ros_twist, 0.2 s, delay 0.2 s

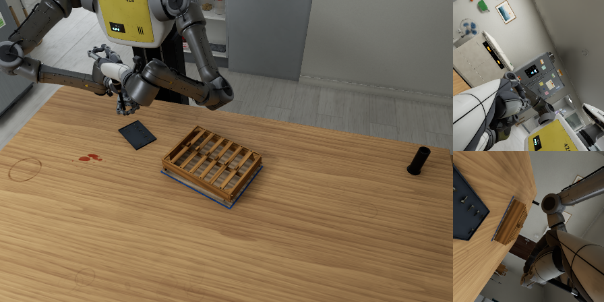R 500 140 926, 94 28 -21, -28 96 3, 0, tips 19 44 123, 20 55 123, 7 49 68, -11 46 60. L 434 118 1161, -94 -32 10, -32 95 -1, 0, tips 25 -82 121, 26 -86 104, 5 -34 65, -13 -34 61. Base. Camera 1395 764 1816, -66 -18 -73, -25 97 -1

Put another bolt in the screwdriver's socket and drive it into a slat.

right_twist: {linear: {x: 0.002, y: -0.002, z: 0.024}, angular: {x: 0.02, y: 0.05, z: 0.00}}
right_gripper: {position: 0.000}
right_thumb: {thumb_x: 0.000, thumb_y: 0.000, thumb_z: 0.000}
right_index: {index_x: 0.000, index_y: 0.000, index_z: 0.000}
right_middle: {middle_x: 0.000, middle_y: 0.000, middle_z: 0.000}
right_ring: {ring_x: 0.000, ring_y: 0.000, ring_z: 0.000}
left_twist: {linear: {x: 0.000, y: 0.000, z: 0.000}, angular: {x: 0.00, y: 0.00, z: 0.00}}
left_gripper: {position: 0.000}
left_thumb: {thumb_x: 0.000, thumb_y: 0.000, thumb_z: 0.000}
left_index: {index_x: 0.000, index_y: 0.000, index_z: 0.000}
left_middle: {middle_x: 0.000, middle_y: 0.000, middle_z: 0.000}
left_ring: {ring_x: 0.000, ring_y: 0.000, ring_z: 0.000}
cmd_vel: {linear: {x: 0.000, y: 0.000}, angular: {z: 0.00}}
